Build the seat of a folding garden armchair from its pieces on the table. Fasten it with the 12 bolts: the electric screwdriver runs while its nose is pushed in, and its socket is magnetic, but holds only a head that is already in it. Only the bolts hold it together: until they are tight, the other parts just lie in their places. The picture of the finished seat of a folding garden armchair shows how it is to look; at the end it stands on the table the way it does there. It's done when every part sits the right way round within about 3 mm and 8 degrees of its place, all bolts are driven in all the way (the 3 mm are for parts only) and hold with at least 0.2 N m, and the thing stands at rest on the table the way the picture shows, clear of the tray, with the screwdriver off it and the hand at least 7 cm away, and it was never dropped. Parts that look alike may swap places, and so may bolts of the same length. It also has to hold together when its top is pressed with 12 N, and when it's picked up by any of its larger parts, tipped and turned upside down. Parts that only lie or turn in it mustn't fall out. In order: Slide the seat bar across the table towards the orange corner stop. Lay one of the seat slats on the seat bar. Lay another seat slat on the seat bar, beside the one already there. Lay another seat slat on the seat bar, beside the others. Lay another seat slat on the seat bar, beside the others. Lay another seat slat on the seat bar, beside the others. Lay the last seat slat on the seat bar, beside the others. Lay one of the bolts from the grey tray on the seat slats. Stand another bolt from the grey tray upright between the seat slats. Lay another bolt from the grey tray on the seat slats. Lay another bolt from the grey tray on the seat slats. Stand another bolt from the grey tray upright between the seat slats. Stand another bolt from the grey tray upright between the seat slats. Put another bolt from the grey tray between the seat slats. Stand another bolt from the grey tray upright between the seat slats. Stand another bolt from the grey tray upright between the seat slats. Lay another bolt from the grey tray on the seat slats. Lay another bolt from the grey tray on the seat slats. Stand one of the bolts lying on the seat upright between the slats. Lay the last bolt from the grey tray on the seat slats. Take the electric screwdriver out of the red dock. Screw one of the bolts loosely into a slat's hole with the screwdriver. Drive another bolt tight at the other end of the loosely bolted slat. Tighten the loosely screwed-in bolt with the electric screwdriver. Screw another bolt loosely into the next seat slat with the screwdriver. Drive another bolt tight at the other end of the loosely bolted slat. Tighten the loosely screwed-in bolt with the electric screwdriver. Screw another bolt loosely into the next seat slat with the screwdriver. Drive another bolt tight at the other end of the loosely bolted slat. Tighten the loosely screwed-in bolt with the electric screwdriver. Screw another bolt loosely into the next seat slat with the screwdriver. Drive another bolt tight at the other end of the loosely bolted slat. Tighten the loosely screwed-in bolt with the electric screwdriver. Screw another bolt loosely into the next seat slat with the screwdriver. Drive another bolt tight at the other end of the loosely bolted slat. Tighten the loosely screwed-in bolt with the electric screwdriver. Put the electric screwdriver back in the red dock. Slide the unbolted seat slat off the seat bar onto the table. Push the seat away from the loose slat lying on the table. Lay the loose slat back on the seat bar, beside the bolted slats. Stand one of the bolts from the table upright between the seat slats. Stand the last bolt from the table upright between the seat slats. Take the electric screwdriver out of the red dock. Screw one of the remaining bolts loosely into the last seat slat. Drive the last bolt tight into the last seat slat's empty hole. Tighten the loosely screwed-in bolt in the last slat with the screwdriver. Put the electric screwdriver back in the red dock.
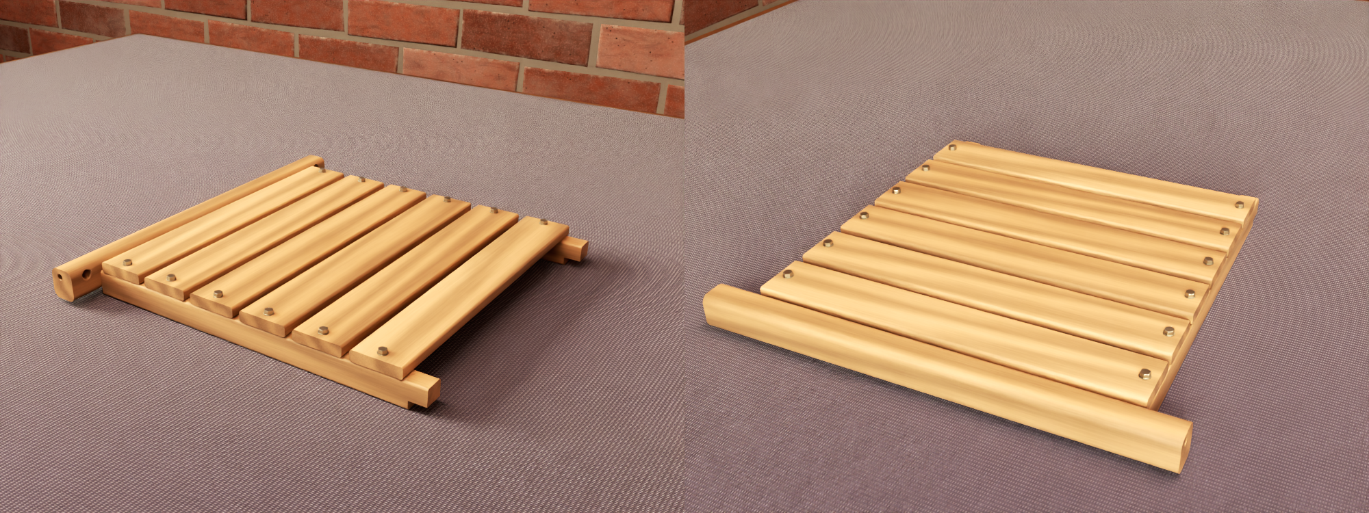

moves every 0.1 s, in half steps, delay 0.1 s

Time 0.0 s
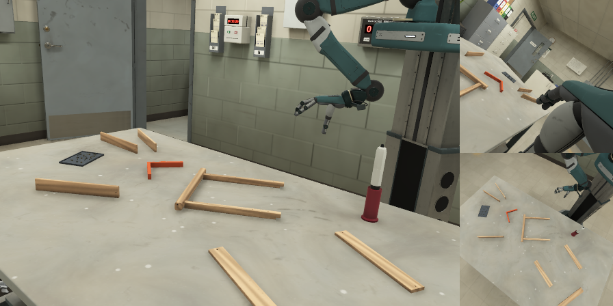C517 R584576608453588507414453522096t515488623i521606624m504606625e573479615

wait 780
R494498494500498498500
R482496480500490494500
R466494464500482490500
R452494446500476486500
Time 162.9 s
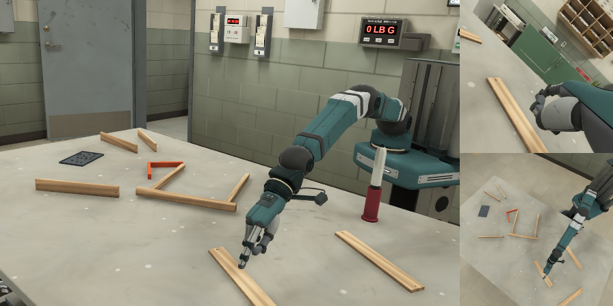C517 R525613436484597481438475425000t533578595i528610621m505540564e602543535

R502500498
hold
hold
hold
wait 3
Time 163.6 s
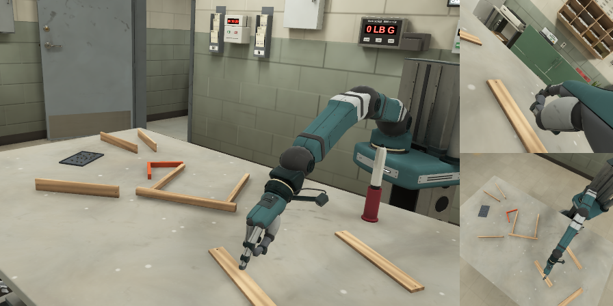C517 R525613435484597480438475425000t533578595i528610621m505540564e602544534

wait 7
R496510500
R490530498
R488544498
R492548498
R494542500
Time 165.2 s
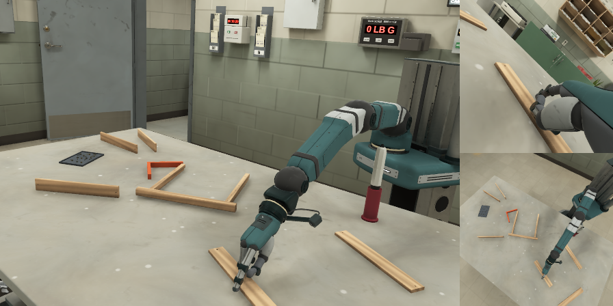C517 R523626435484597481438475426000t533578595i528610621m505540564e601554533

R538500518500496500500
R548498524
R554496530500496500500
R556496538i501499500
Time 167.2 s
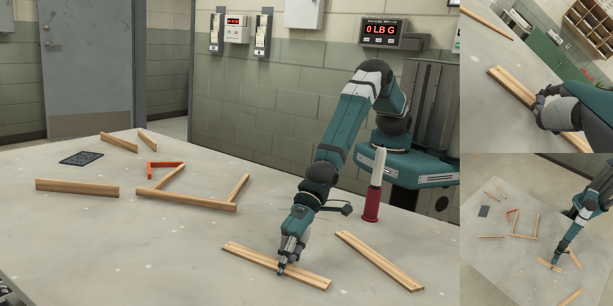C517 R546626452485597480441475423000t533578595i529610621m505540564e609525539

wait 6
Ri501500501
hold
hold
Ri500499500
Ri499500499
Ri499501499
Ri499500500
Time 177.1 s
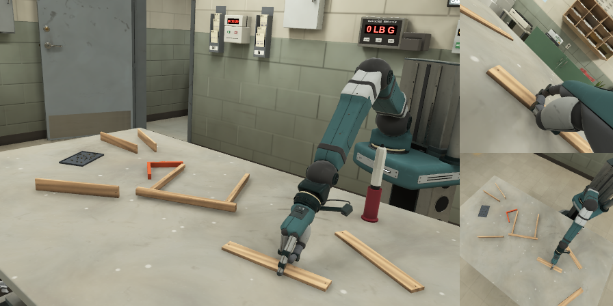C517 R546626452485597480441475423000t533578595i528610621m505540564e609525539

R496458494
R496458494
R496464494
R498476496
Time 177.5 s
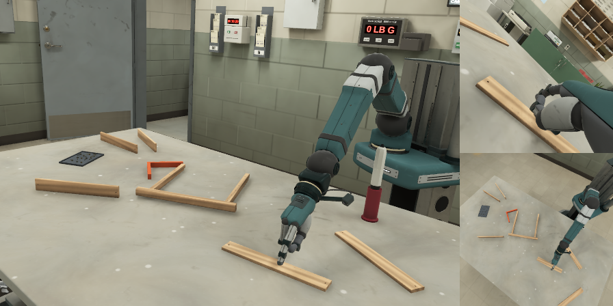C517 R546618451485597480441475423000t533578595i528610621m505540564e611521541

hold
hold
R500500500
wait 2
Rt500499501
Rt499486514i497500501m500500501
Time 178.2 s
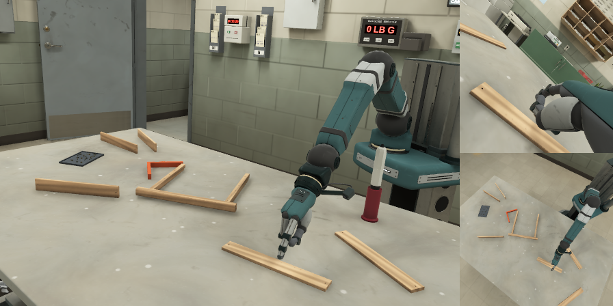C517 R545615450485597480441475423000t533578595i528610621m505540564e611520542

Rt495459529i492498502m501501505
Rt489432530i489496503m501501506
Rt487429517m501502508
Rt486445501i494497501
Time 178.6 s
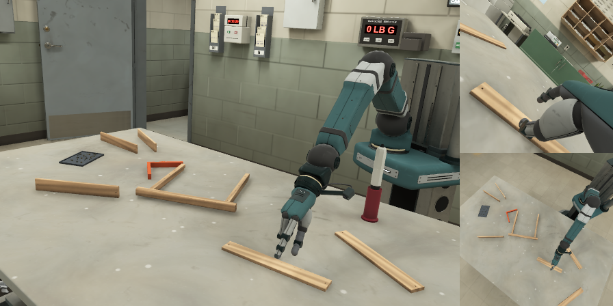C517 R545615450485597480441475423041t524518628i518607623m506541570e611520542

Rm500502504
hold
hold
hold
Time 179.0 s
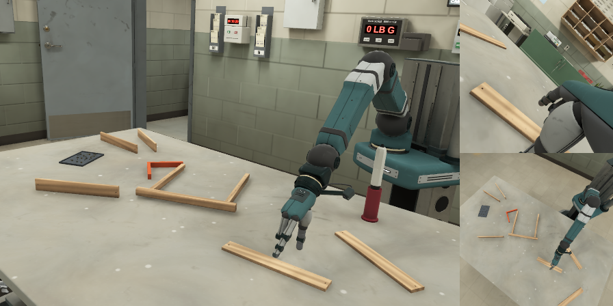C517 R545615450485597480441475423070t515489623i515606624m506543574e611520542

R496500498502500500500t500512501i500493501
R486498494512498496500t501516500i500489502
R476496490520496492500t500515498i500487501
R472494488524494490500t500511492i500487494
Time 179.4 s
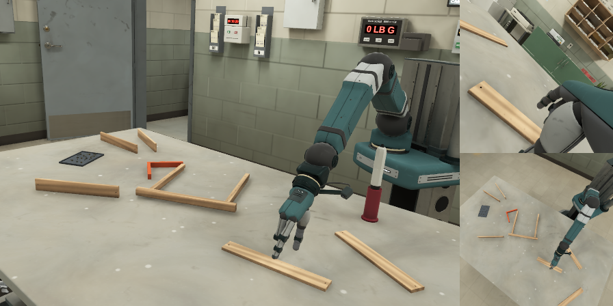C517 R544615450487598485441480421054t515501624i515597625m506543574e611521541

R472494488524494490500t501512484i500489490
R474494490522494490500t501510486i501488483
R478496492518496492500t500506499i500494498
R488498496t500512499i502485494m500500497
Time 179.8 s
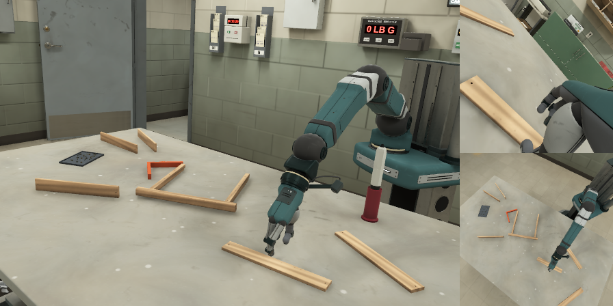C517 R539614448494600502444498417031t516515609i516579612m506543574e607530538

Rt501520495i503479491
Rt502524488i504476485m500500497
Rt500492497i499508498m500500499
Rt499483501i497518503m500500502
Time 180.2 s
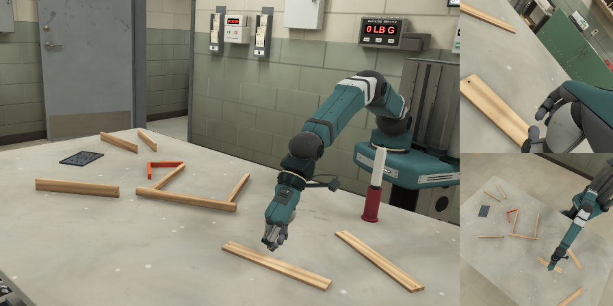C517 R538614448495600504444500417000t517536605i519557603m506543571e606533537

Ri497519504
Rm500501503
R498500502
Rm500500501
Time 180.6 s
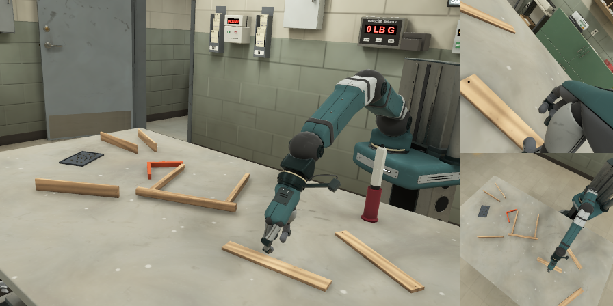C517 R538614448495600504444500417029t516517607i516577607m506544573e606533537

hold
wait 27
R500510498
R500526498
R498538498
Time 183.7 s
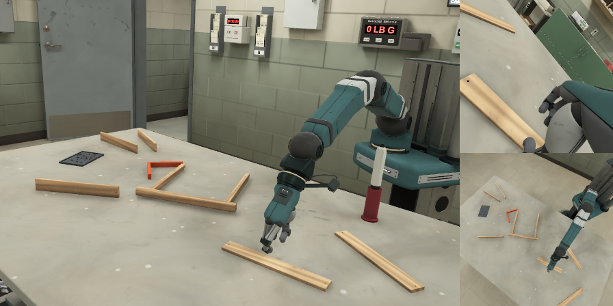C517 R537615448495600504444500417029t516516607i516578607m506543574e606533537

R498542498
R500534498
R502524500
R500514502
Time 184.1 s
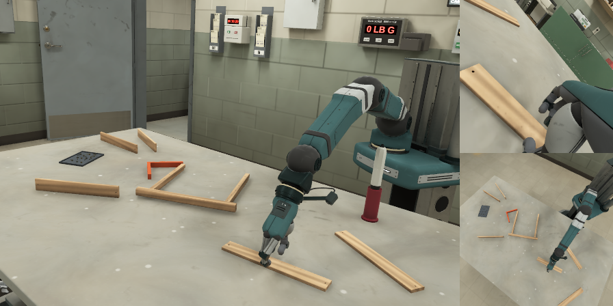C517 R537623447495600504444500417029t516516607i516578607m506543574e605538535

R500512502
R500510502
hold
hold
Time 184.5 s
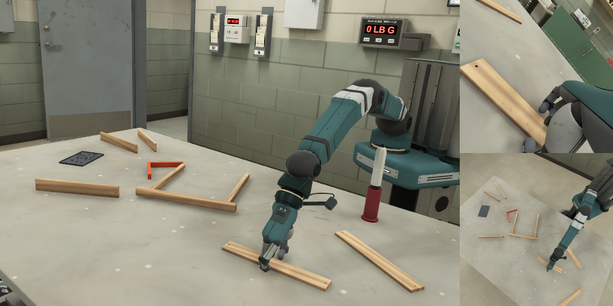C517 R537625447495600504444500417029t516516607i516578607m506543574e604539535

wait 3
R500500500
R500502500
R500504500
hold
Rt500503499i500499500
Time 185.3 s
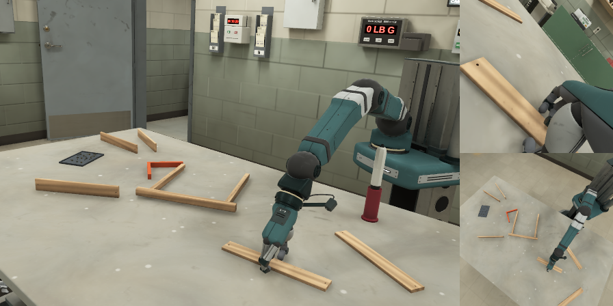C517 R537626447495600504444500417029t516516607i516578607m506543574e604539535

R500500500t500506498i500495499m500500499
R500502500t501510498i501491498m500500497
Rt501512497i502489497
Rm500500497
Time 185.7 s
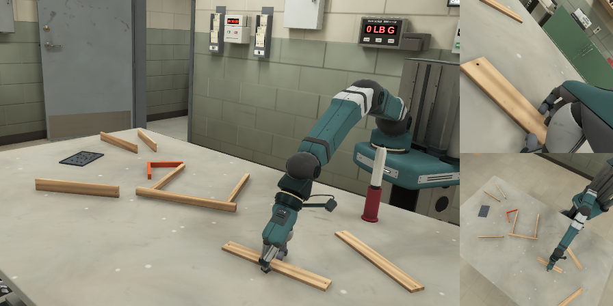C517 R537626447495600504444500417020t516523606i517572606m506543571e604539535

R500502500i501494499m500500497
R500504500t500506499i500495499m500500497
Rt500504499i500496499m500500497
Rt500503500i500498500m500500497
Rt500501500i500499500m500500497
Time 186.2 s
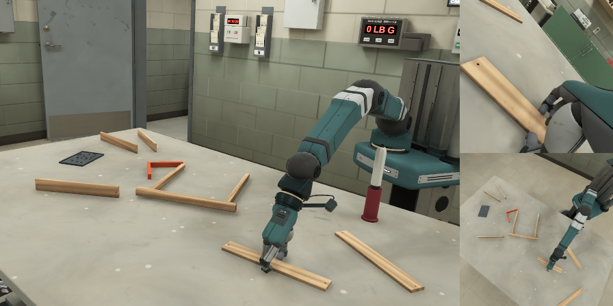C517 R537626447495600503444500417020t517523606i517572606m506543568e604539535

Rt500504499i500497499
R500506500t501508498i501493498m500501498
Rt501509498i501492498m500501498
Rt501511497i501490498
Rm500501498
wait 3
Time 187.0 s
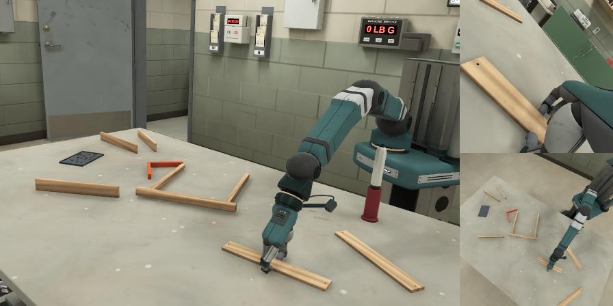C517 R537626447495600503444500417020t516523606i517571607m506545563e604540535

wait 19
R500502502
R500492500
R498476500
R498448500
R500426500
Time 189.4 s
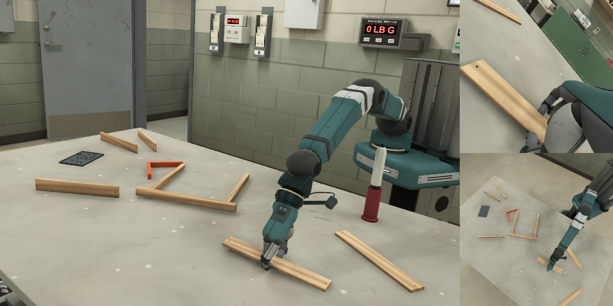C517 R537623447495600504444500417020t516524606i517571607m506545563e604539535

R510412500502498500500i502490496
R526410498502496500500
R546416494500494500500
R562424492500492500500
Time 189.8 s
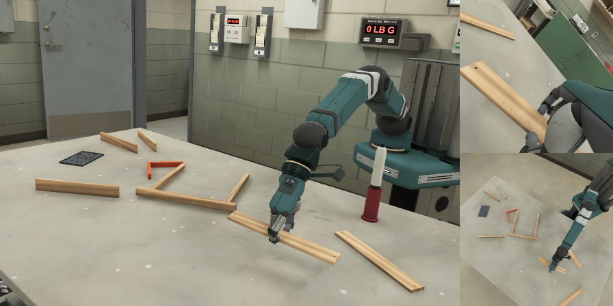C517 R542604447494600504446500416020t517524606i517571608m506545563e609526539

R572428492500492498500
R578430492500492498500
R580430492500490498500
R580432494500490498500
